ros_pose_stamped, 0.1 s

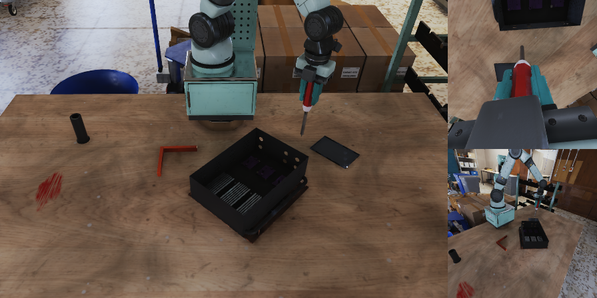R 298 257 295, 0 0 -100, -60 -80 1, 27. Camera 1176 1 897, -74 1 -67, 1 100 0
pose: {position: {x: 0.2976, y: 0.2567, z: 0.2946}, orientation: {x: 0.949, y: -0.314, z: -0.002, w: 0.002}}
gripper: {position: 0.0270}

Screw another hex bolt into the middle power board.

pose: {position: {x: 0.3181, y: 0.2206, z: 0.2915}, orientation: {x: 0.939, y: -0.343, z: 0.003, w: 0.001}}
gripper: {position: 0.0001}
